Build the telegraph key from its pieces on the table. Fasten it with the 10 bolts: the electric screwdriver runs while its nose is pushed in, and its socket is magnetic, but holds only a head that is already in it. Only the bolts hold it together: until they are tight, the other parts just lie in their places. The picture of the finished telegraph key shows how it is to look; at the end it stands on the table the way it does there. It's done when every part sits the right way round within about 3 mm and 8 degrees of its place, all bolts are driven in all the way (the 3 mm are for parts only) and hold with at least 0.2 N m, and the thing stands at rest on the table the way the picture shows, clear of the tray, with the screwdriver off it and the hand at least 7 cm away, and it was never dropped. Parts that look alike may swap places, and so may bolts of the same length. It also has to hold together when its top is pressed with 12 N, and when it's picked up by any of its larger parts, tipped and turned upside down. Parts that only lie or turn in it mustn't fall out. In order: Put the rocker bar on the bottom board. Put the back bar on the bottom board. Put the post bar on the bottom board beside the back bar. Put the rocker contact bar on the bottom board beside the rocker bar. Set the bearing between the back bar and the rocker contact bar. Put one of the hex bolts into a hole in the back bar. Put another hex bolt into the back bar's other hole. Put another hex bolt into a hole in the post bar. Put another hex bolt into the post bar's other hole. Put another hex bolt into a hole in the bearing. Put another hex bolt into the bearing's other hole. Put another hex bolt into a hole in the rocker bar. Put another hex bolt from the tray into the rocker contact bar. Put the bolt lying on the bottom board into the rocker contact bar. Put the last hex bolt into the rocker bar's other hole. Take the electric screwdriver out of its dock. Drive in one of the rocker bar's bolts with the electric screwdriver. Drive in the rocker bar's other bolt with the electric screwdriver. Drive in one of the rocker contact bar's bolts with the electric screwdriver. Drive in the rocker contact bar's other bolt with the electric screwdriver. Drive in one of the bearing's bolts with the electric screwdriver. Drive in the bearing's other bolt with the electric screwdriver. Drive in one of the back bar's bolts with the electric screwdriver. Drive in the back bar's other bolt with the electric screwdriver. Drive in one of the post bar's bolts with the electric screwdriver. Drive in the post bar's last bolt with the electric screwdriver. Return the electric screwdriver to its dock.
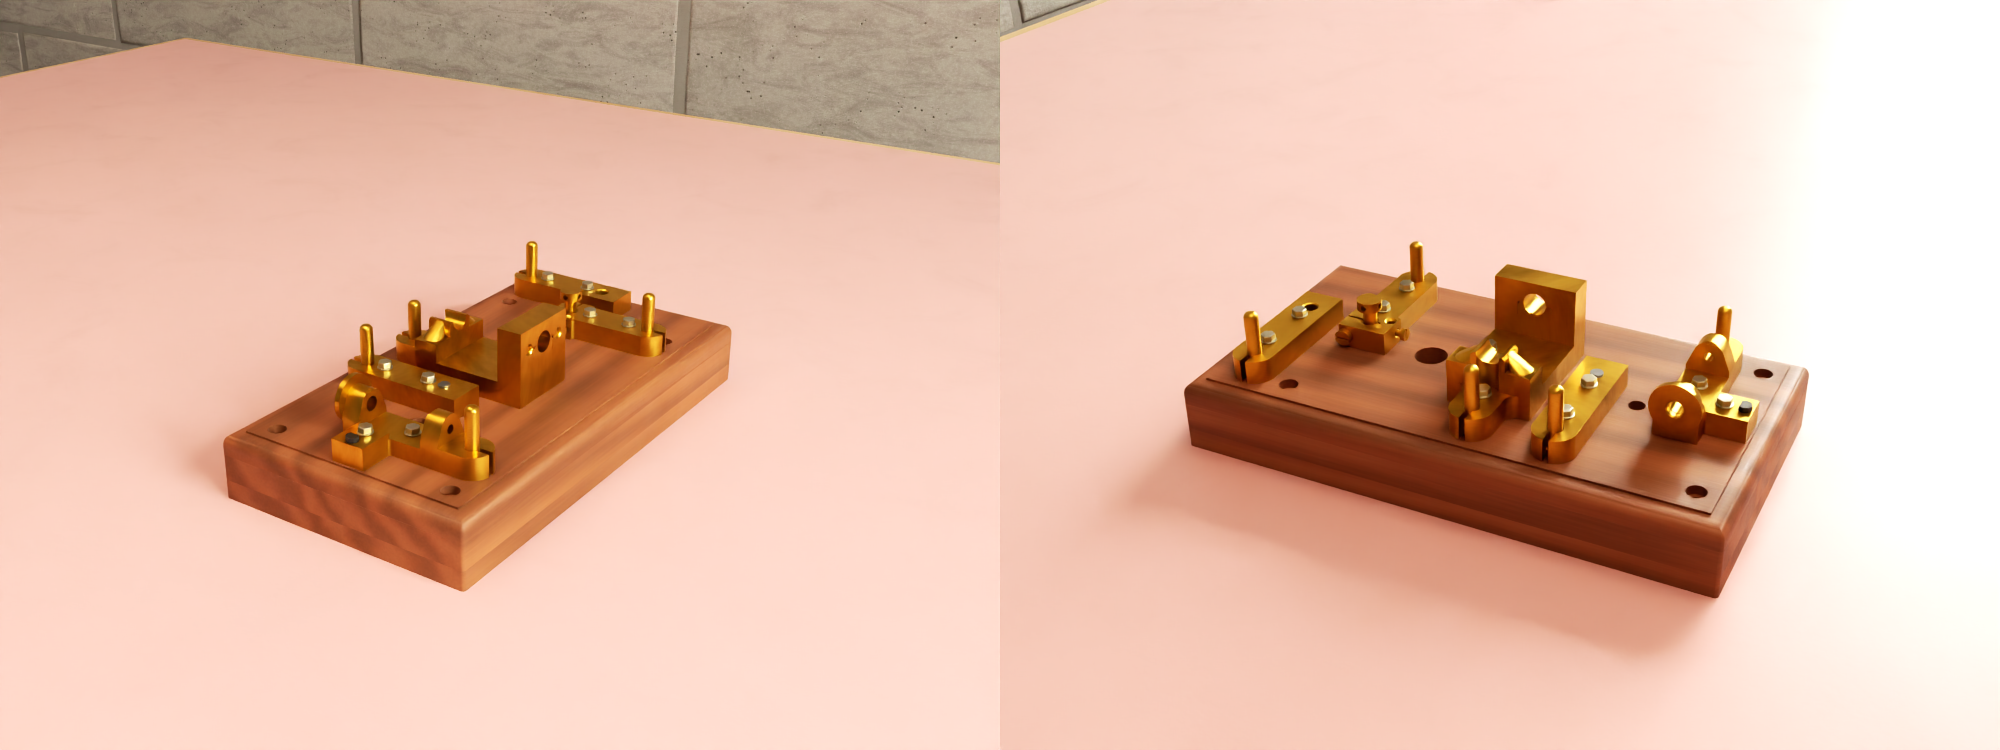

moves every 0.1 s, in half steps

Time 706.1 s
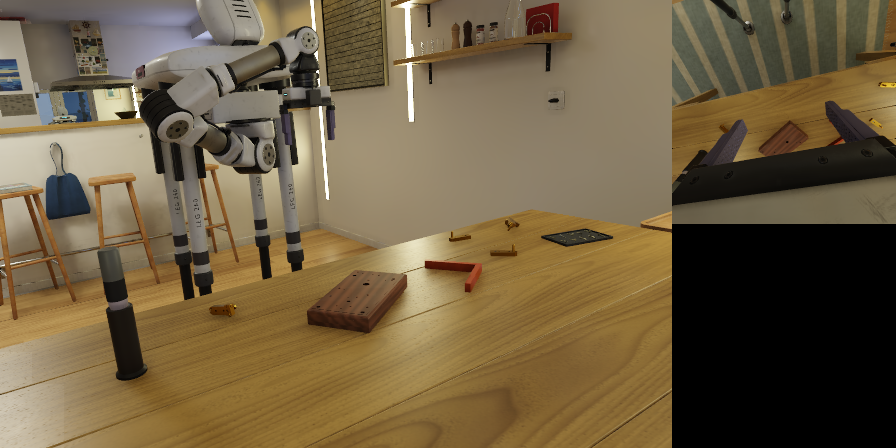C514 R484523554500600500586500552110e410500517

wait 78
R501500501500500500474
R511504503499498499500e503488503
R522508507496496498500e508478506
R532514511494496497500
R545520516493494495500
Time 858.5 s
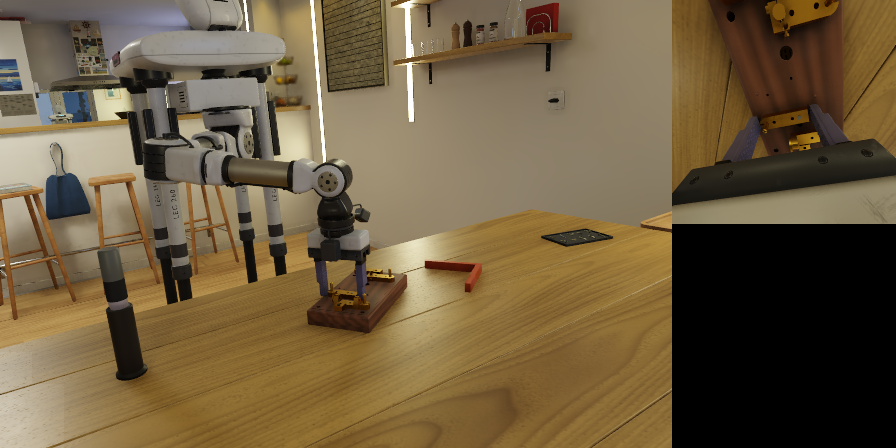C514 R498592471501600502591500458070e412522499

R501484501
R501468501
R500454500
R500440500
R499428501
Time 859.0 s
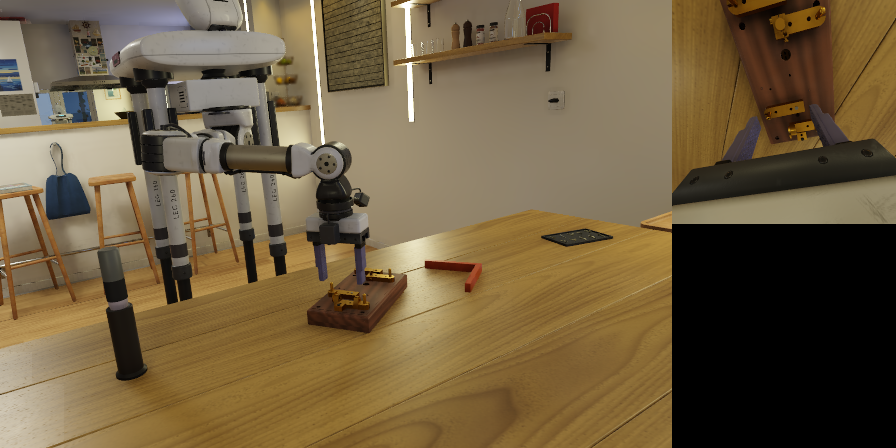C514 R498584471501600502591500457070e412517499

R499416501
R500406500
R501398499500500500524
R503396500
R493402495
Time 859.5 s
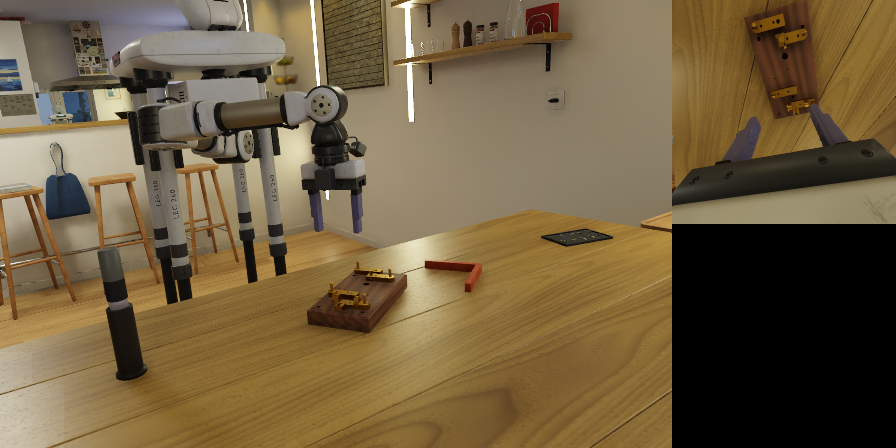C514 R498556471501600502591499457075e412504501

R475410485497504503500
R452428474494508505500
R426456470491512505500
R412478467488514505500
R410488461490516507500
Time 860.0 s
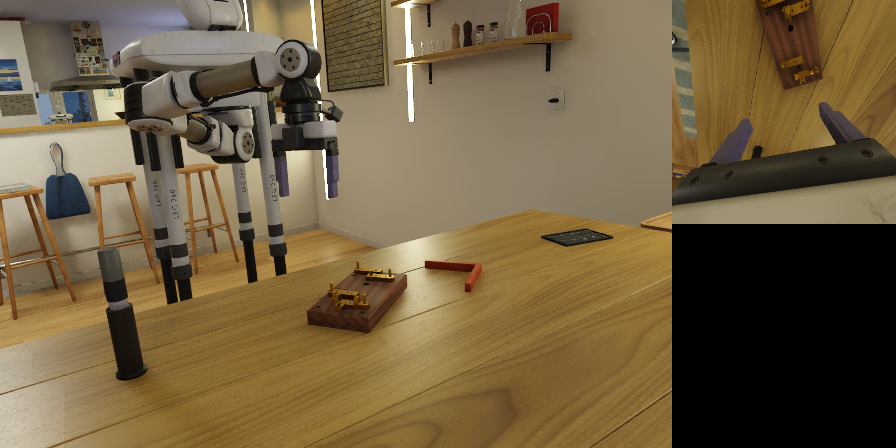C514 R483540464498600495587499450094e403495505

R407490458490516507500
R403496459488514508500
R400498459490514509500
R400498456490516509500
R403500456490516509500
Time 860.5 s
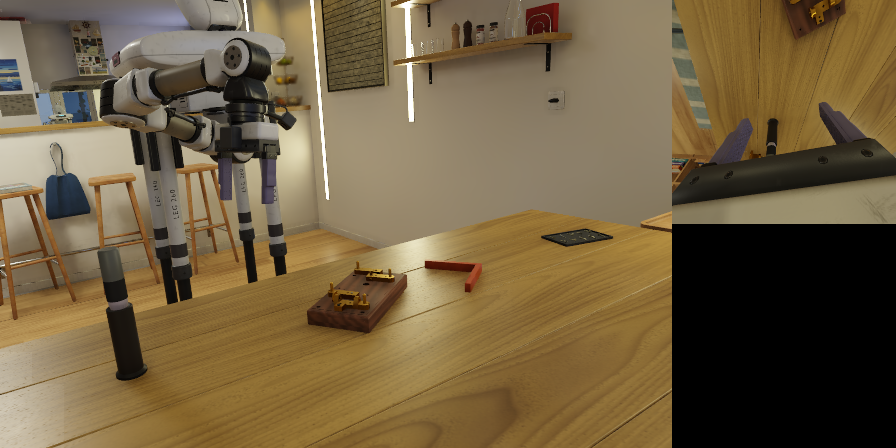C514 R459539454490599487580500440094e389492512

R405502459490516509500
R408502462490516509500
R410502461490514509500
R410502458490514509500
R407502455491516511500
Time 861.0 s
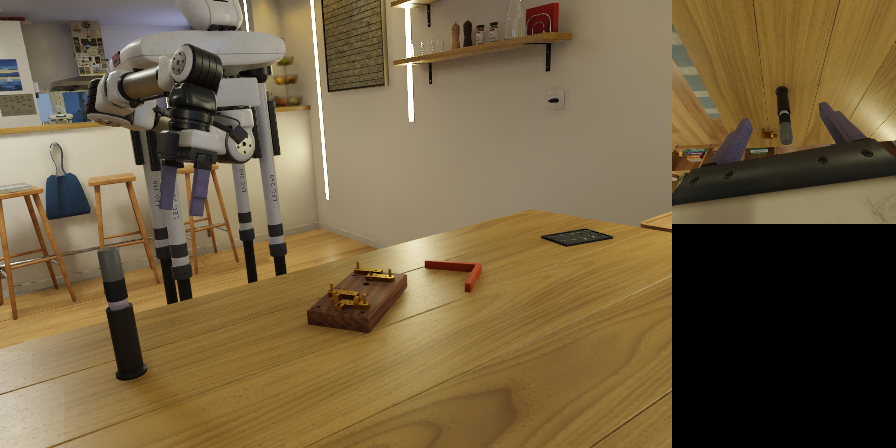C514 R431539442479595479569500428094e380491517

R403502453491516511500
R403500453491516511500
R401500455491514511500
R403496459491514511500
R403496462492516512500
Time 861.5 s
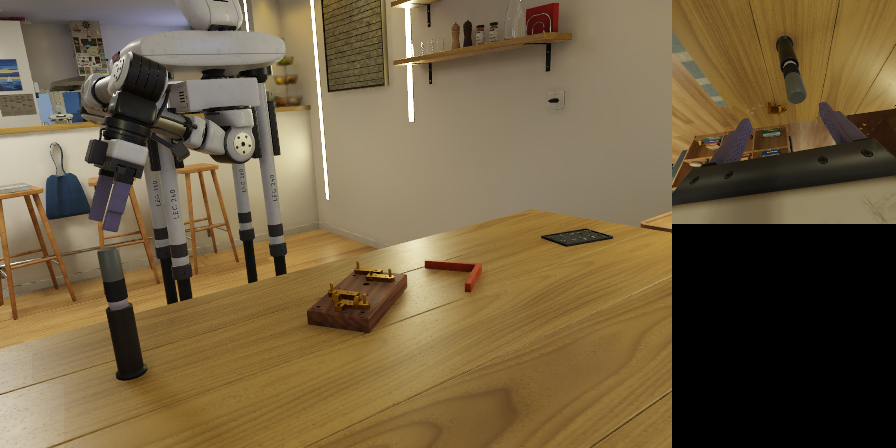C514 R405539429466591476558500418094e376491520

R407494464492516512500
R411498462492514512500
R408502462492514512500
R403506462492516512500
R400506462492516512500
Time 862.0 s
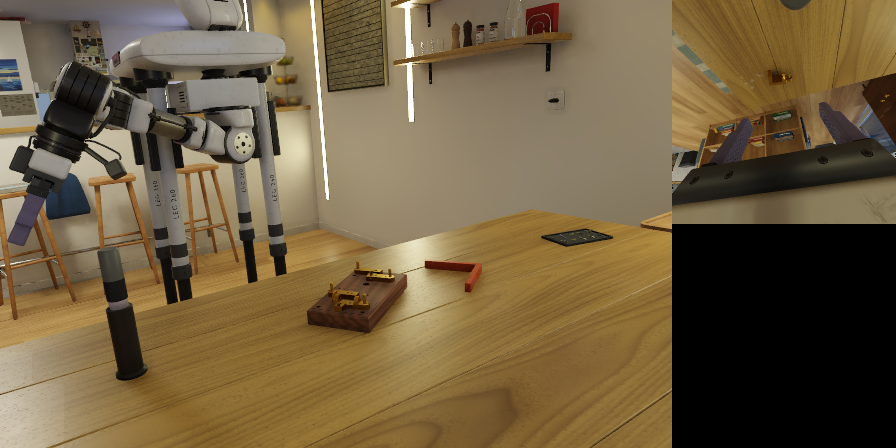C514 R379539419453585477545501411094e377493519

R401510460494514514500
R405516459494514514500
R418532461494512511500
R436552469495510510500
R458572478497508508500
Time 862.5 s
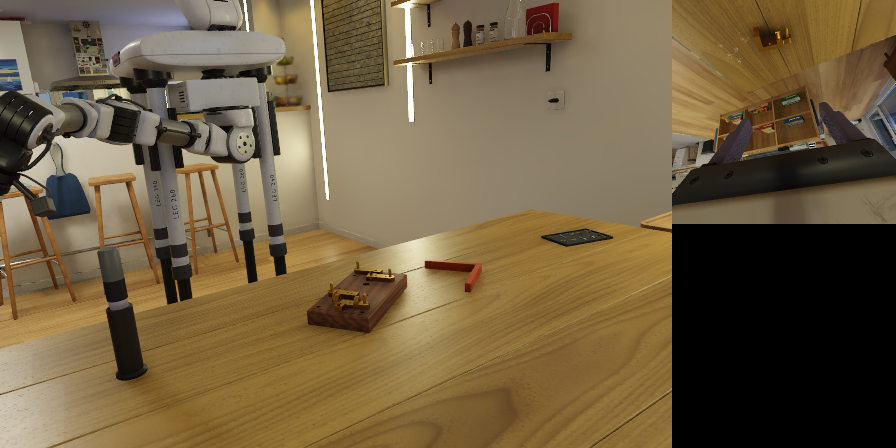C514 R355546410441578480533501406094e383502512

R482590487
R495602494
R500606497
R501602499
R503592500
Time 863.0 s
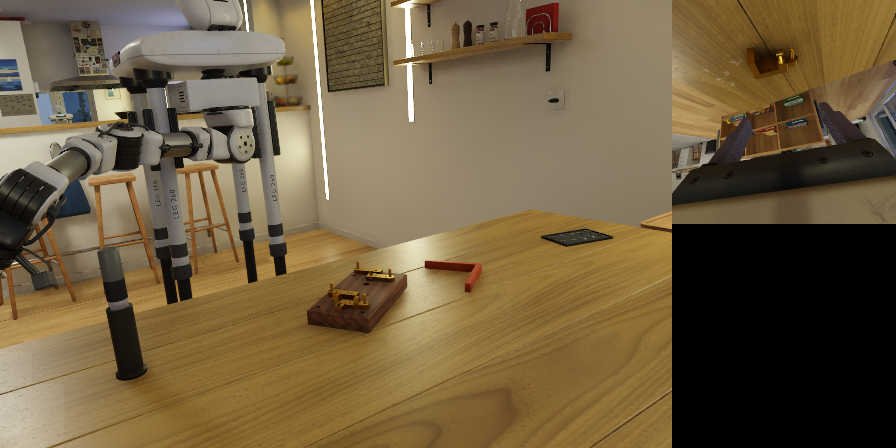C514 R352573408439577480532501405094e384516509

R503580500
R503568497
R502554496
R499536499
R499520499
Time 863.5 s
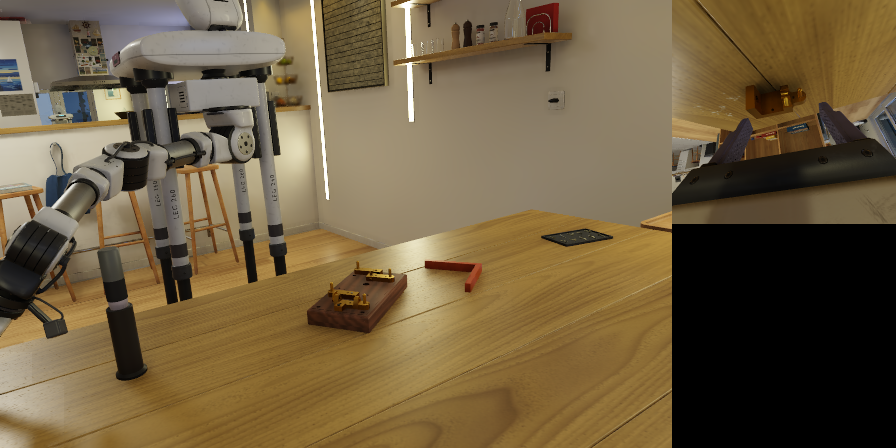C514 R352589407439577480532501405094e386525508

hold
hold
hold
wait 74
R498506504
R495512507499502499500
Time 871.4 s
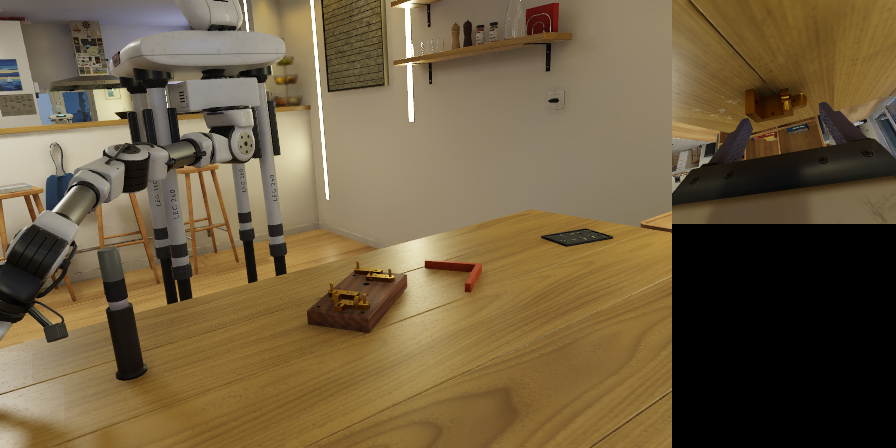C514 R352591407439577480532500405094e386526508

R496514504
R499512501
R500516500
R500520500
R501520499
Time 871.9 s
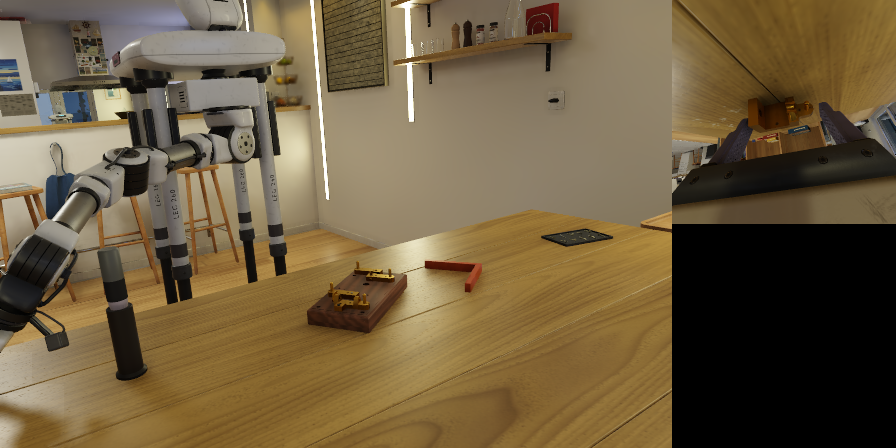C514 R352595408440577480531500405094e386528508

R501516499
R500512500
R499506501
R500504500
R500502500500500500460
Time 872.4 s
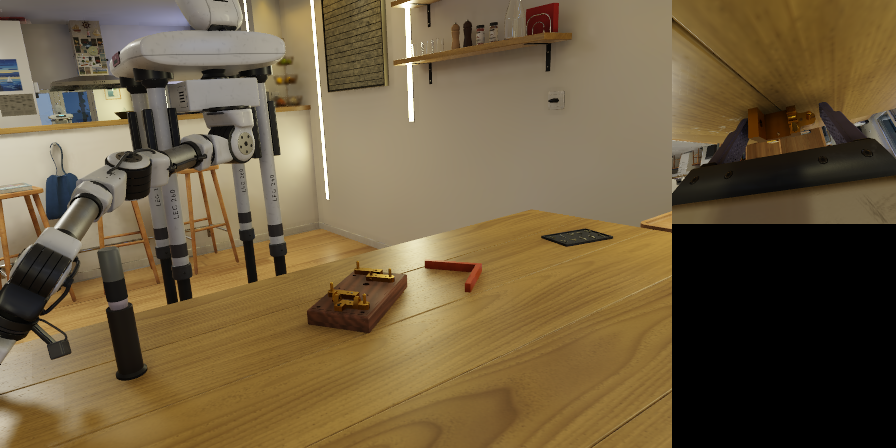C514 R352598408440577480531500405094e387530507

R500502500500500500460
R500500500500500500460
hold
R500500500
R500500500500500500460
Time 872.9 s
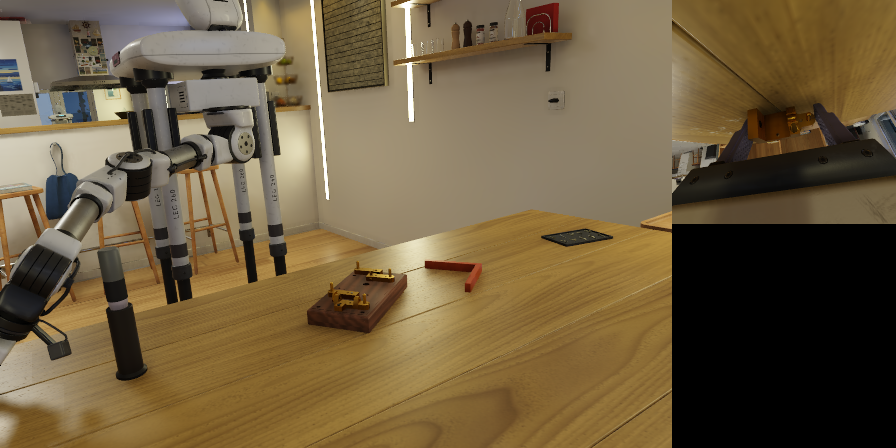C514 R352598408440577480531500405080e387530507

R500500500500500500490
R500500500500500500490
R500500500500500500490
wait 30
R500490500
R500476500
R499458501
R499444501
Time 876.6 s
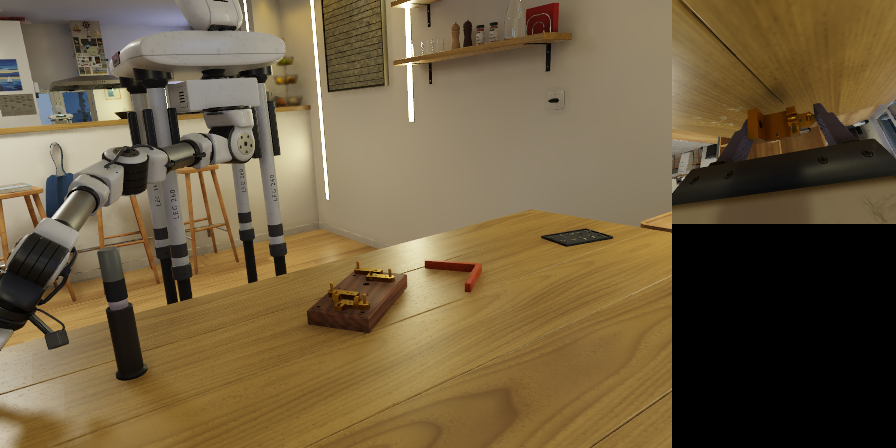C514 R352592408440577480531500405080e386527508

R500430500
R500418500
R499408501
R500398500
R501394501
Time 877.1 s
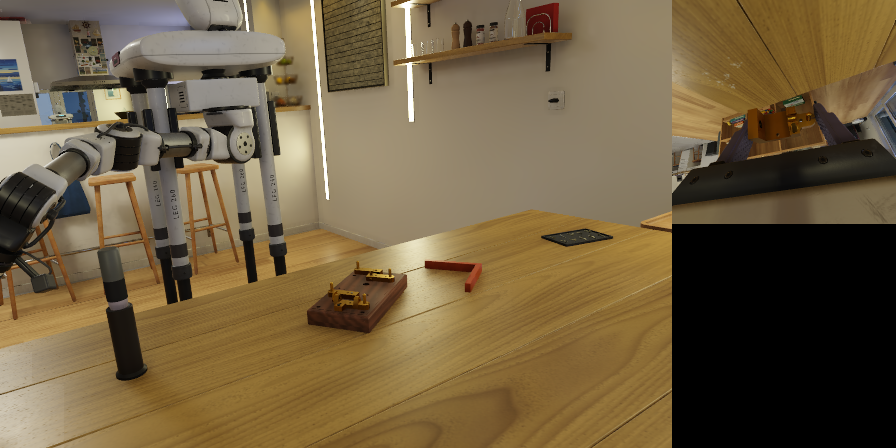C514 R352568408440577480531500405080e383514510

R503392506
R510394507500504497500
R521398508500510494500
R547414516503520489500
R570432528505530482500
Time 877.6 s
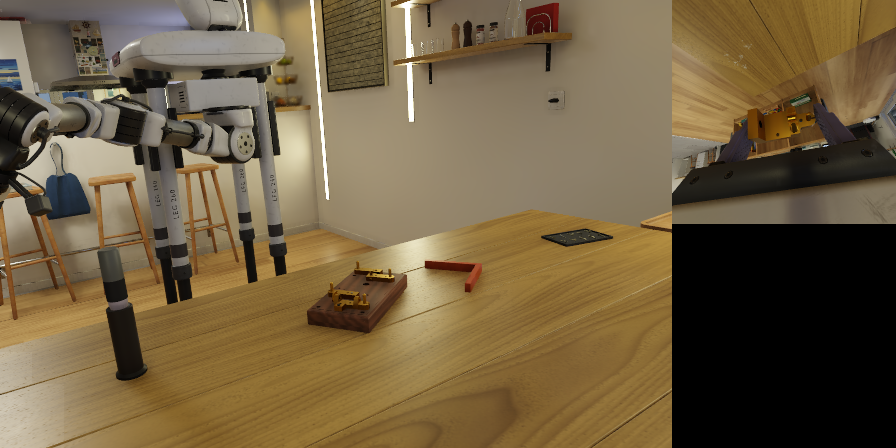C514 R357544411443581485523499403080e387502510

R585452536505538476500
R590466539503540473500
R594478544501542472500
R594482546498544472500
R594488544497544473500
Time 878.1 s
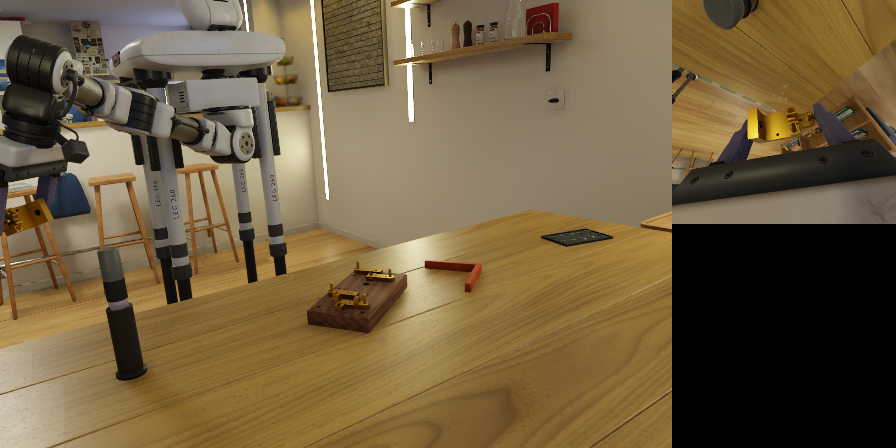C514 R381535421463593504486499401080e395496508

R595494541496542472500
R596500542493542471500
R596502545488544473500
R597504547487544474500e445496532
R597506547487544474500
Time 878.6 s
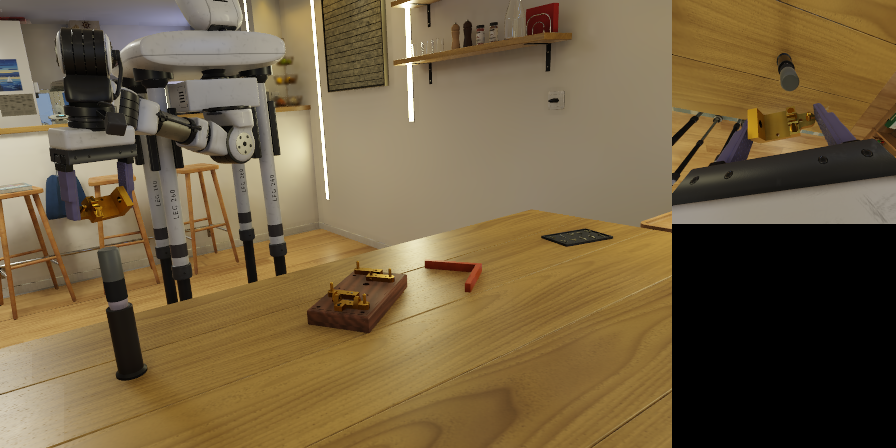C514 R410535434491600504445498416080e384494514

R601504545484544474500
R603502544481544477500
R600498541480542478500
R596498539478542479500
R593500542478544482500
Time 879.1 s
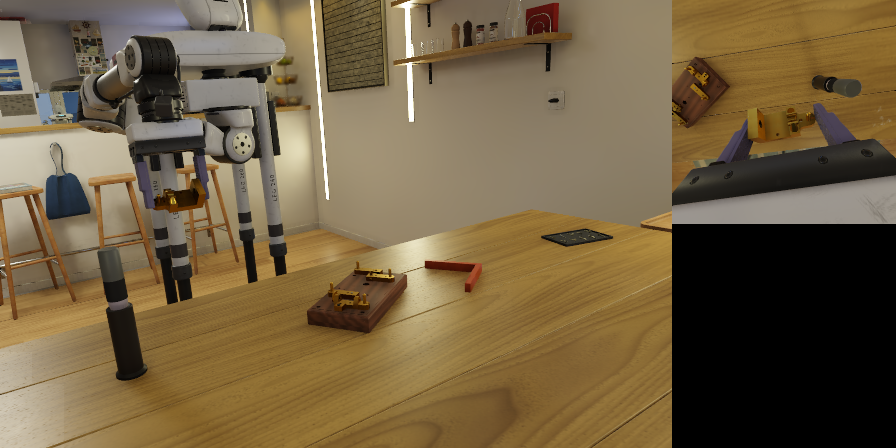C514 R436536445509598484416498445080e373494521

R593498545477542483500
R594498544475542485500e498488507
R594498544475542488500e512498492
R594498544475540490500e526502478
R592498543475538493500e541500468
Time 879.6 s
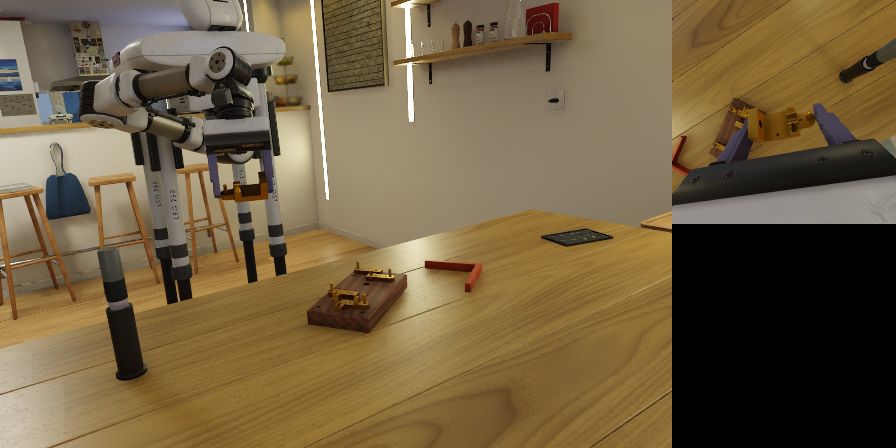C514 R461536457507590458402499481080e374492521

R590496545473538495500e561498457
R590498542473540497500e581498450
R590508539475540499500
R593516536474538502500
R590520536474538505500
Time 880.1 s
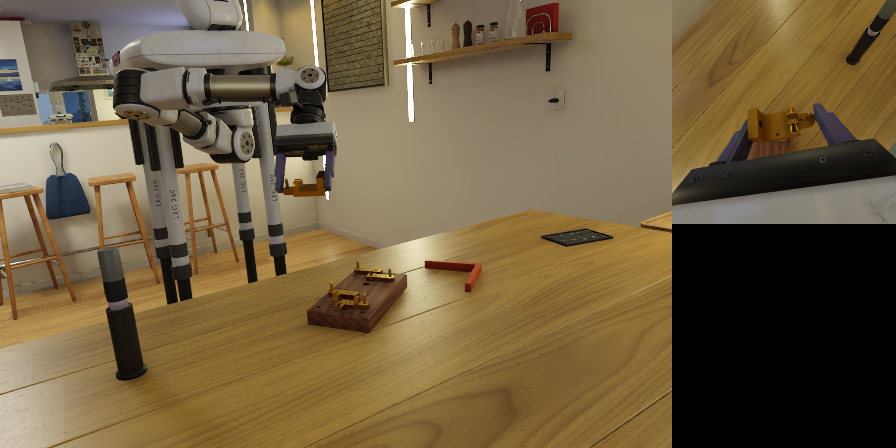C514 R486538467488577437402499518080e399488509

R588524539474538505500
R579538536477534505500
R568552533481530506500e635518487
R543574523488520505500
R519590512
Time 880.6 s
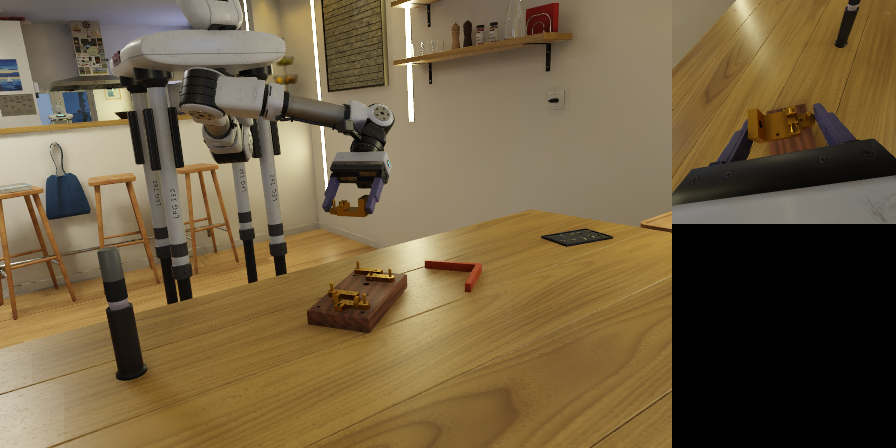C514 R503553475467564431410499543080e435491504

R501602504499500499500
R496604504
R497598503
R500588503e528524498
R499574501e530510503
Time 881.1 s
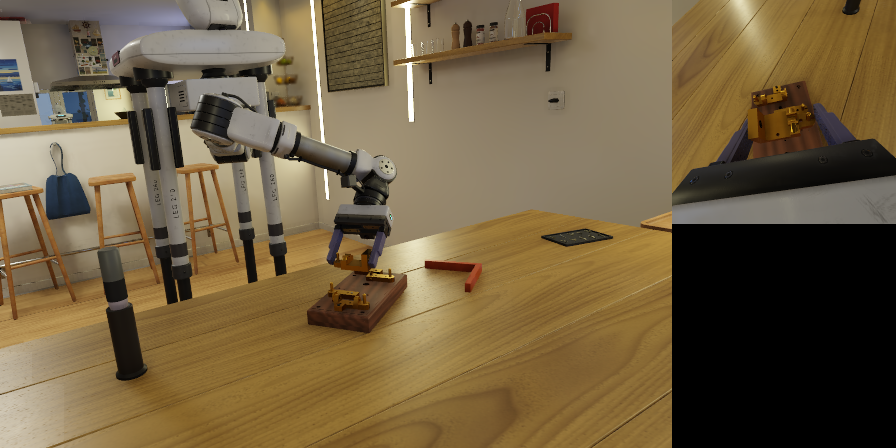C514 R502578476467564431410500543080e441504501

R497556500
R497540500
R500526500
R500512500
hold
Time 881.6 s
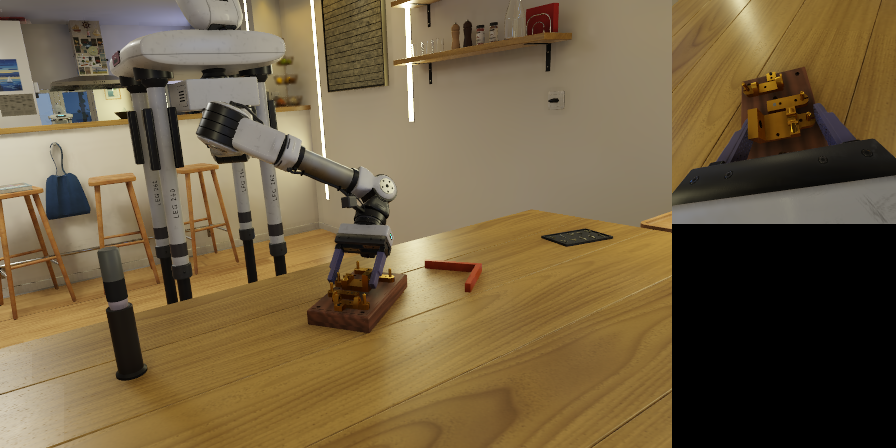C514 R502588476467565431410500543080e443508501

hold
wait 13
R501500501
R501502501
R500504500
R500506500
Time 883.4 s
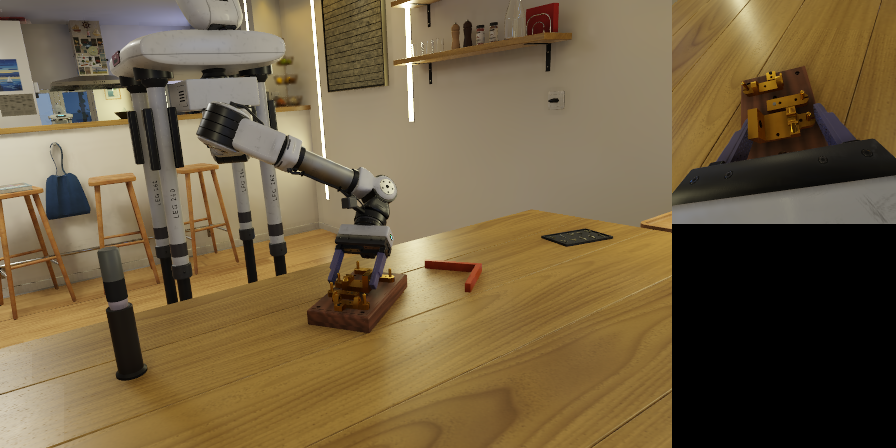C514 R502588476467565431410500543080e443508501

R500504500500502500500
R500504500
hold
R501502501
R501502501
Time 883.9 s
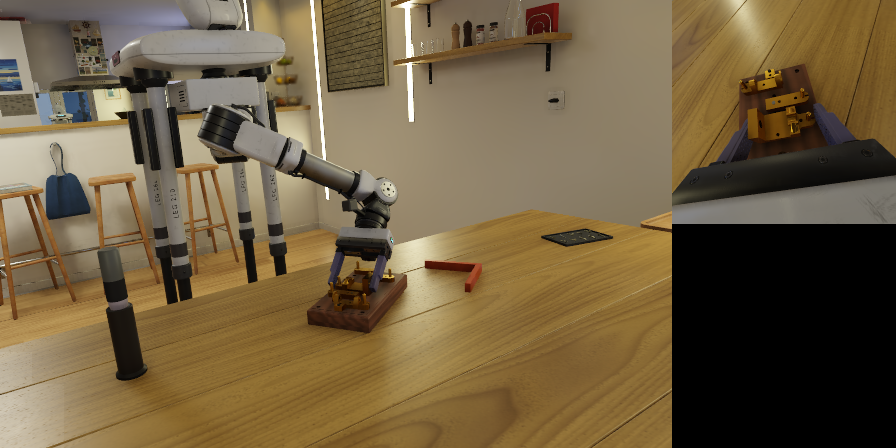C514 R502590475467565431410500543080e444509500

hold
R500504500
R500506500500500500500
hold
hold
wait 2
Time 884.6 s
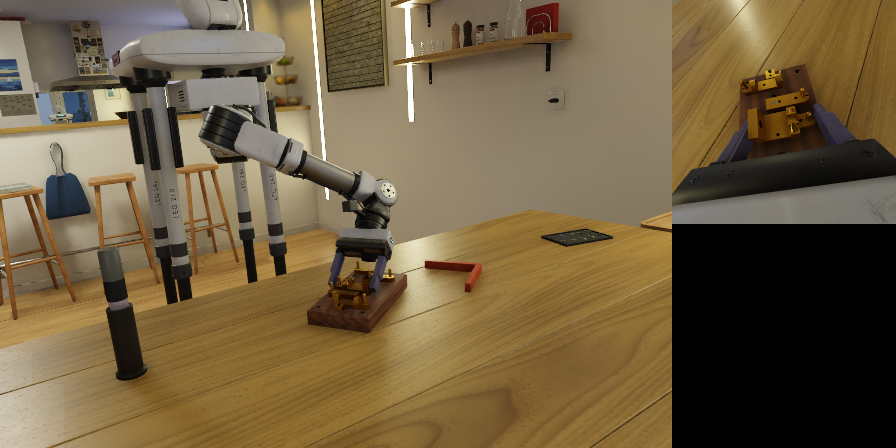C514 R502590475467564430410500543080e444509501

Re492518497
hold
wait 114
R500504500
R500502500
R500502500503500500514
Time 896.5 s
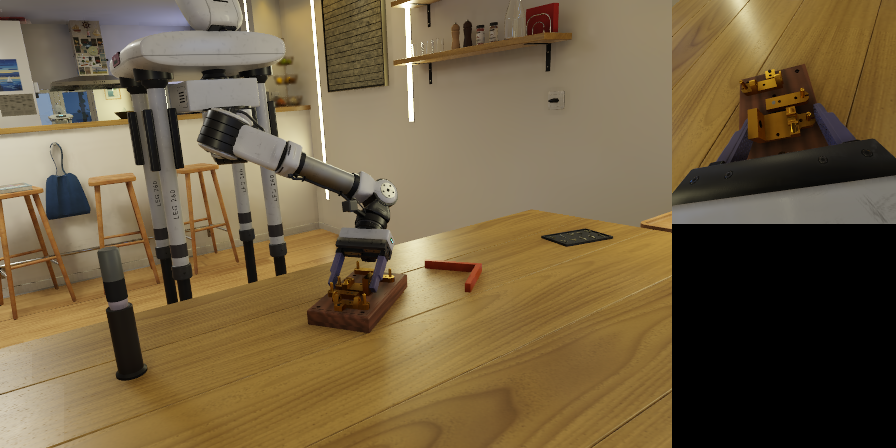C514 R502590475467564430410500543080e443511500

R500502500503500500506
hold
hold
hold
hold
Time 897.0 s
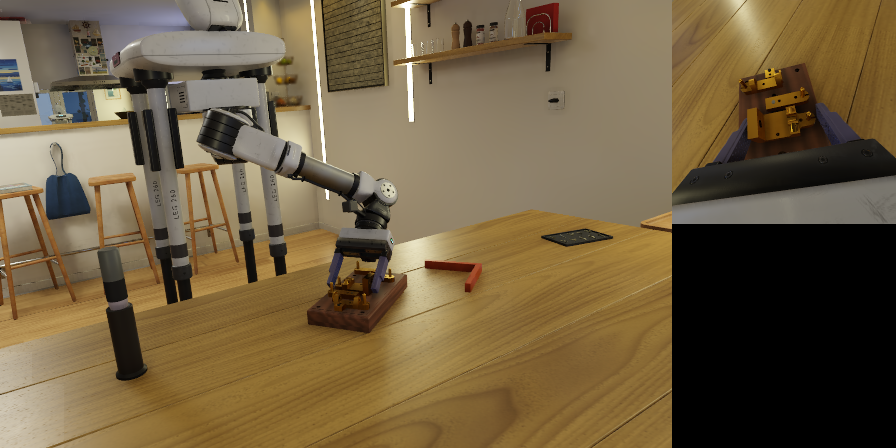C514 R502590475467564431410500543086e443511500

R500494500
R500484500
R500470500
R500456500
R505450512501496499500
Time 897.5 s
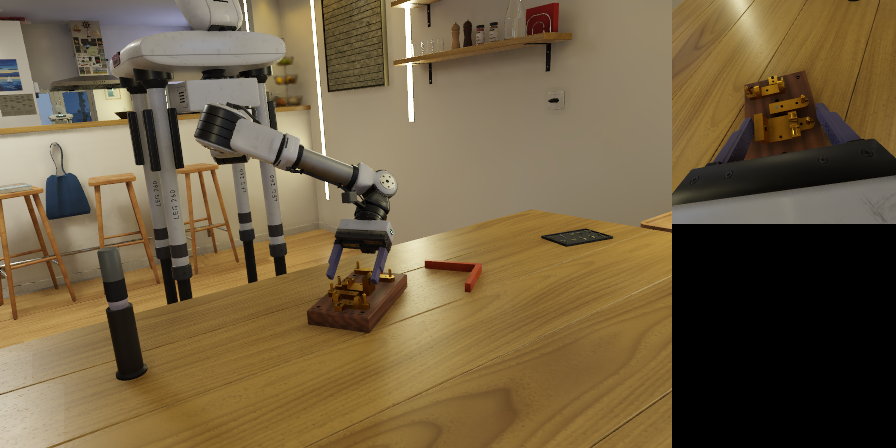C514 R502584475467565431410500543086e442508500

R516452535507488496500
R527462559514482495500
R536478575519476494500
R540490585520472495460
R542496590521472494460
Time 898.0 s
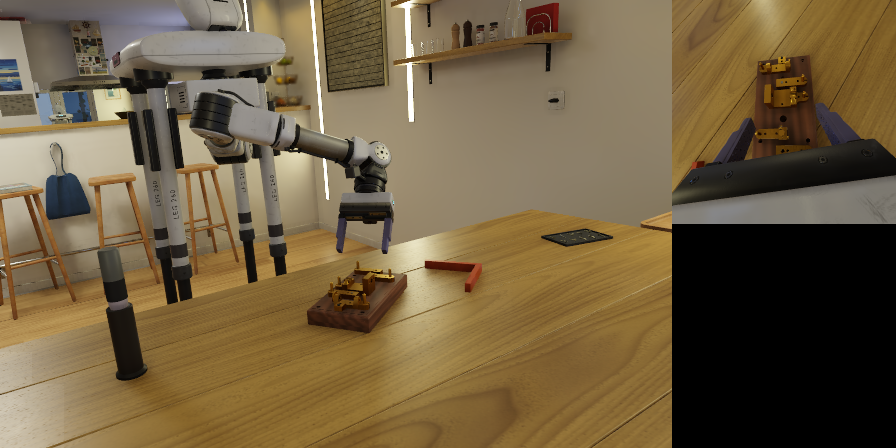C514 R510576492482574436403499526086e440502501

R544498590523472495460
R544498590524470497460
R543498591523470498460
R541500592524472500461
R541502592523472501500
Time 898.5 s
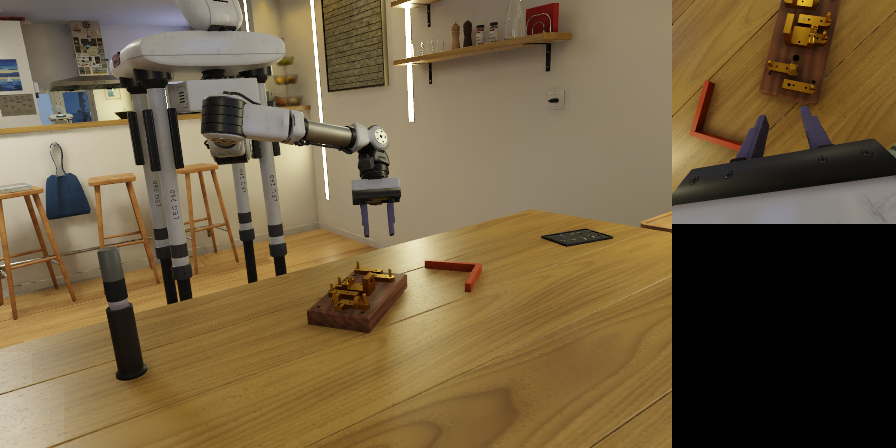C514 R522575517500587451400499499046e445504502

R542504590523470501500
R539506584522472504500
R538510579521474505500
R533520565517480504500
R518532538510488502500
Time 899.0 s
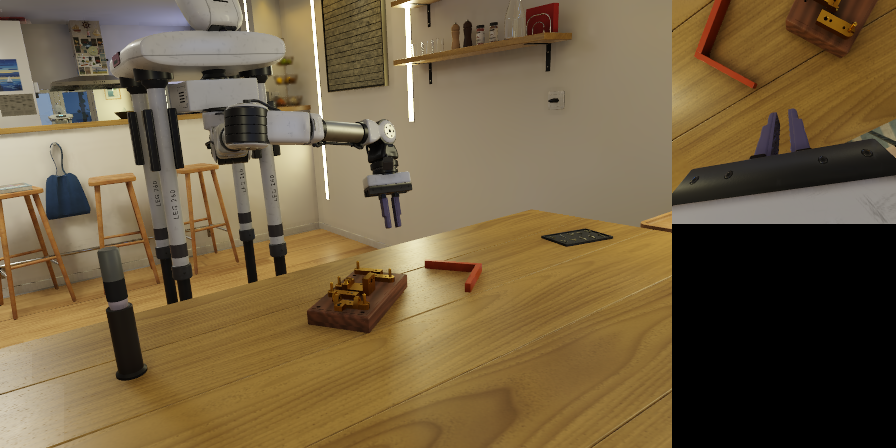C514 R532578539507595469403499474011e456509504

R506538516506494500500
R501532504
R500520500
hold
hold
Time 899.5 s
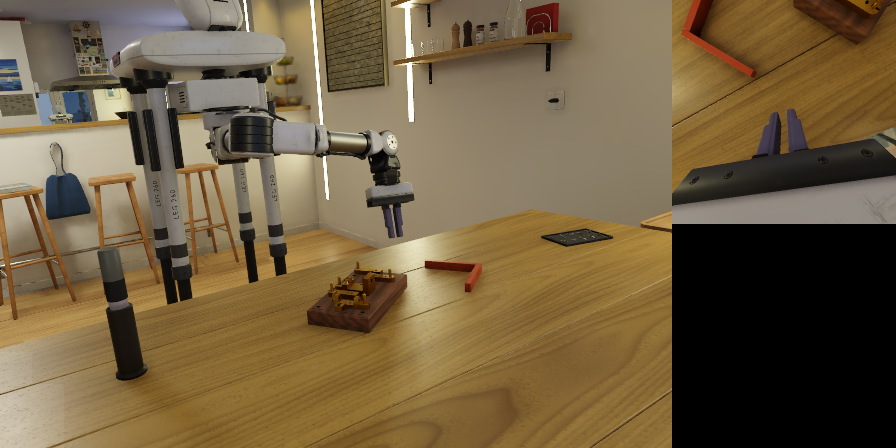C514 R533584541508596472404499472011e457513504

R500500500
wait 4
B501502500
B502506500
B502510500
B503513500
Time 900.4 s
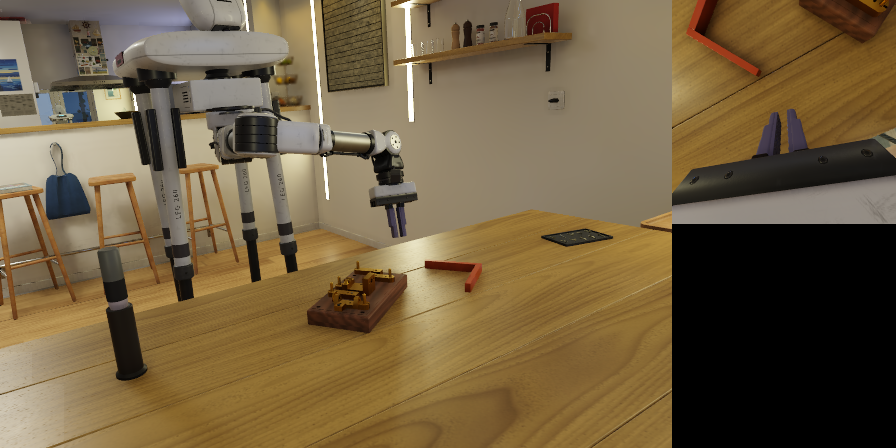C514 R535584541508596472404500472011e459513504

B505516500
B506520500
B506523500
B507527500
B508529500
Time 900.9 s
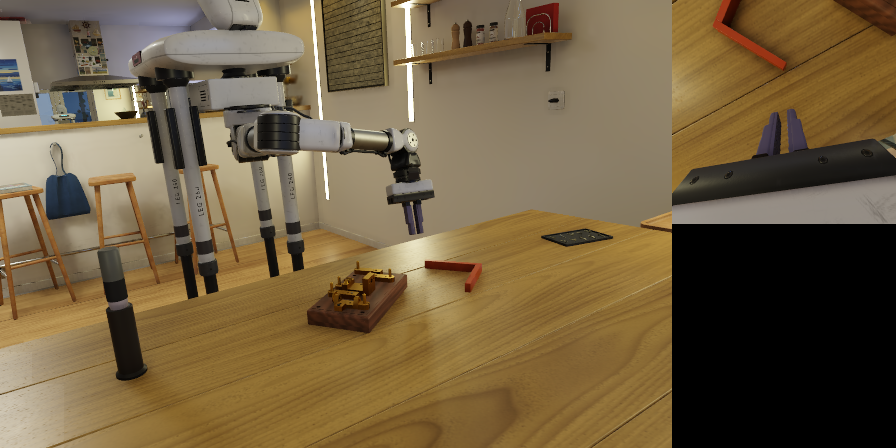C514 R546584545508596472404500472011e471513508

B509532500
B510534501
B510537501
B511539500
B511541500
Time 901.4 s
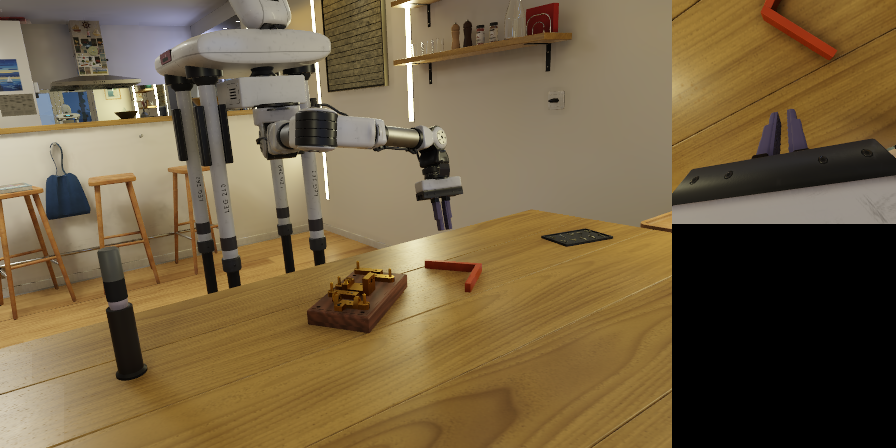C514 R568584551508596472404499471011e490513513

B512542500
B512543500
B512543500
B512544501
B512545501
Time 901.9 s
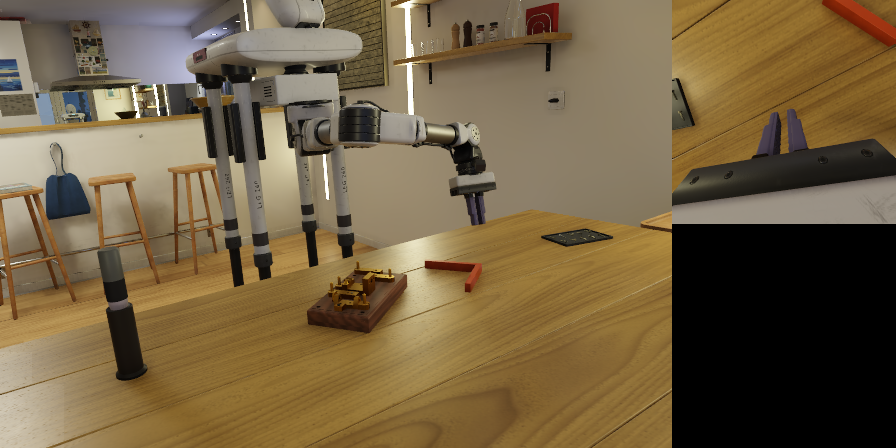C514 R592584558508596472404500471011e514513520

B512545500
B512544500
B512543500
B512542500
B512541500
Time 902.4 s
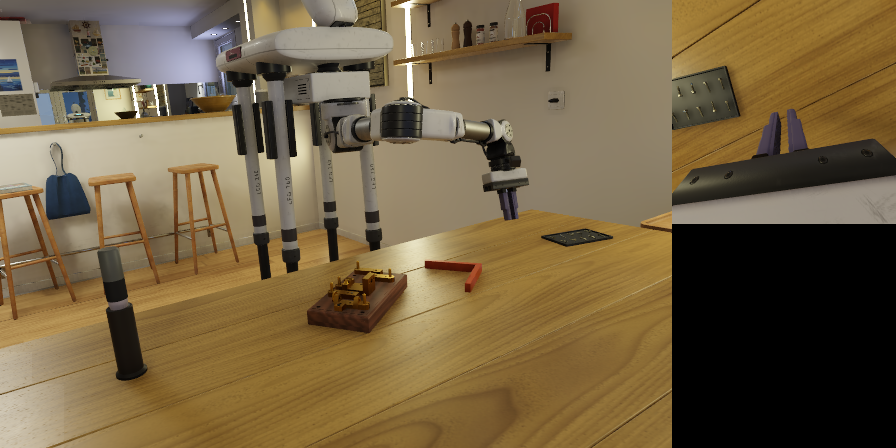C514 R615584564508596472404499471011e538513527

B511539501
B510537501
B510535500
B509533500
B508531500
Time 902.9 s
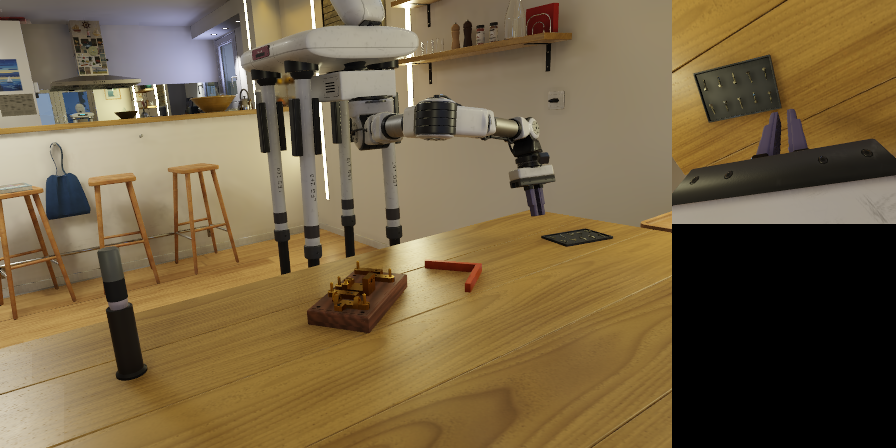C514 R635584570508596472404499471011e558513532

B508528500
B507524500
B506521500
B505518500
B504514500
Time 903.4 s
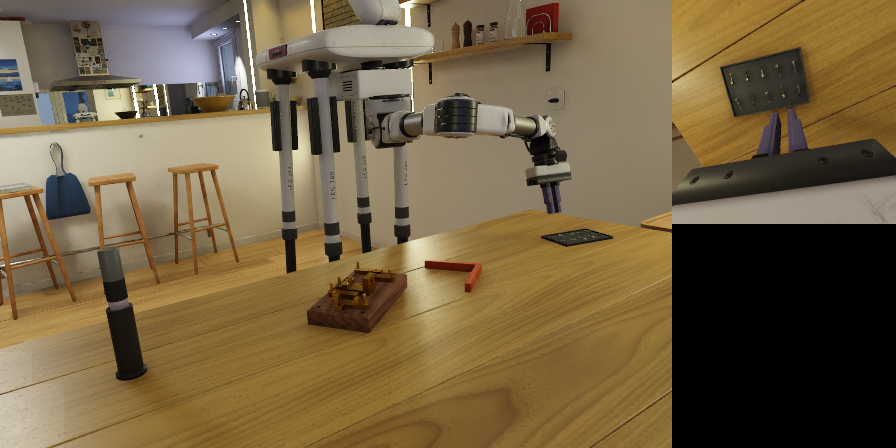C514 R647584573508596472404499471011e571513536

B503511500
B502507500
hold
hold
hold
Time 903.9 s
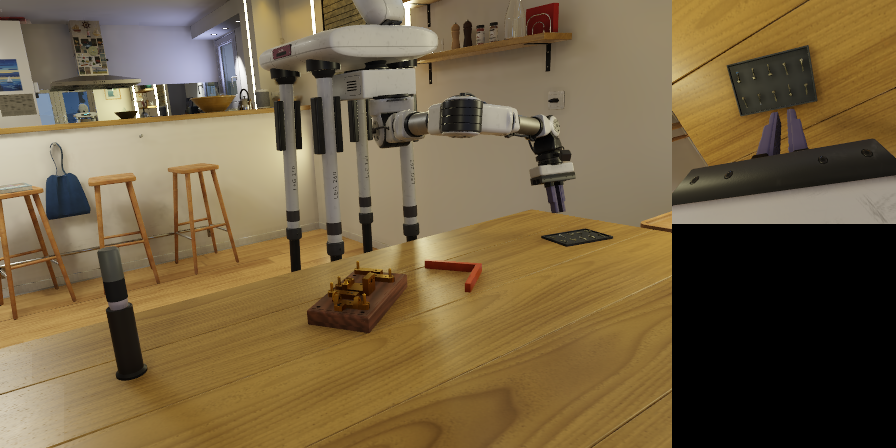C514 R649584574508596472404499471011e574513537

hold
hold
hold
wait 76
R500498500503500500500
R501494499507500502500
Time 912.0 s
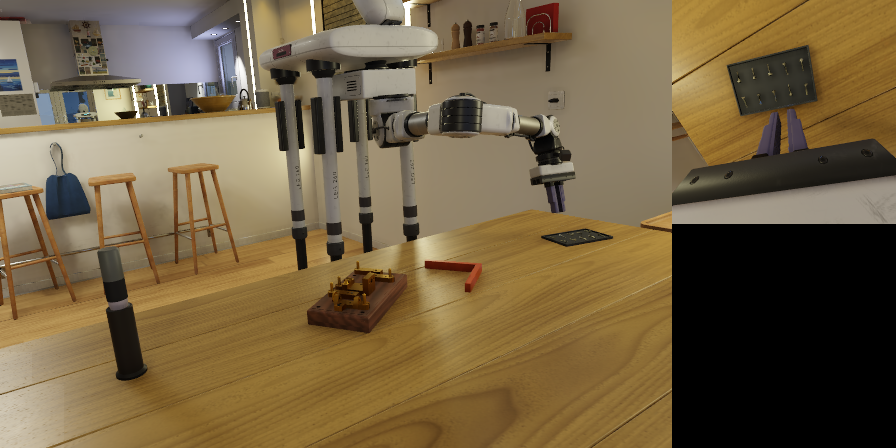C514 R649584574508596472404500471011e573514537

R504494496514500503500
R507496496522502507500
R511498498531502510500
R516498499538502512500
R517498498543502512500
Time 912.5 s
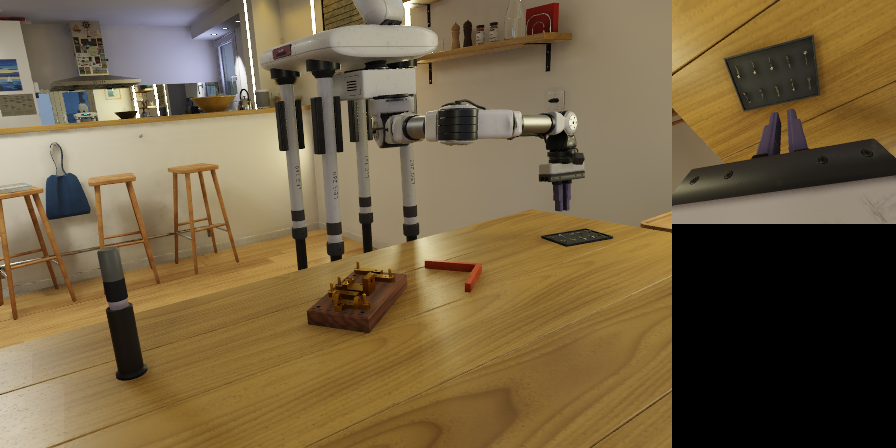C514 R652583573501600495404499472011e571519535

R517498495549502512500
R517500492553502514500
R520500492554504515500
R519502494555504515500
R520502495553502514500
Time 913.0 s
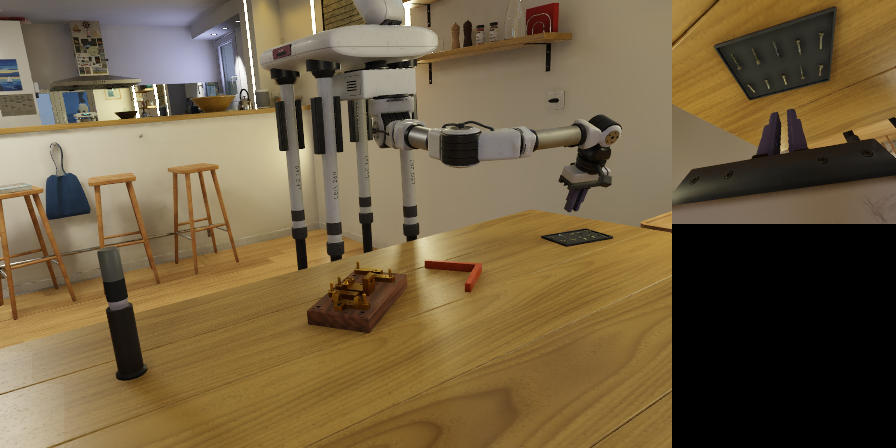C514 R657583572488589543403500475011e574532537

R519504494552502512500
R517506495549502512500
R514508495543502512500
R513506496535502509500
R509508498524502505500
